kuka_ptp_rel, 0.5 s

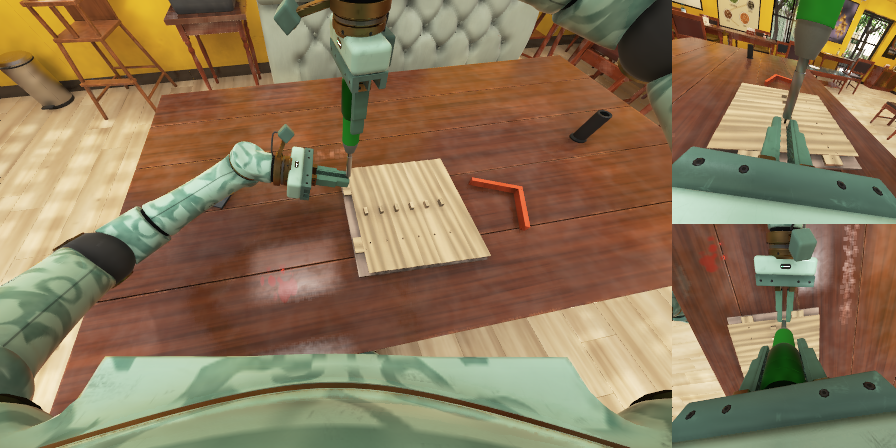R joints 116 14 -88 84 -118 119 -74, 519 -27 262, 0 0 -100, 97 26 0, 37. L joints 56 30 -58 88 -72 54 -90, 519 -16 108, 0 -98 -21, -100 0 0, 10. Torso joints 241. Base. Head 0 60. Camera 176 0 498, 50 0 -87, 0 -100 0

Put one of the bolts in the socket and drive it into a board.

R: PTP_REL {A1 0.51, A2 -0.09, A3 0.04, A4 -0.25, A5 0.25, A6 0.36, A7 -0.30}
R: GRIP(20.3)
L: PTP_REL {A1 -0.02, A2 0.00, A3 0.07, A4 0.04, A5 0.03, A6 0.02, A7 -0.03}
L: GRIP(8.7)
